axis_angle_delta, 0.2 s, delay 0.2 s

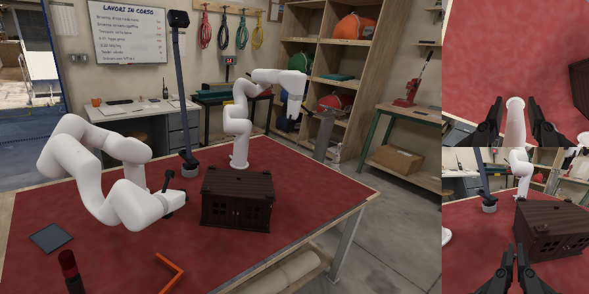R 415 -249 204, -56 77 -32, 78 62 13, 6. L 299 470 330, 0 0 -100, 50 -87 0, 40. Camera 1110 -556 762, -74 52 -42, 55 83 5

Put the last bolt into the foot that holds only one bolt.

right position: -0.4 7.6 1.8; rotation: 0.97 0.26 0.00 10.7; gripper: 0.0
left position: 0.0 0.0 0.0
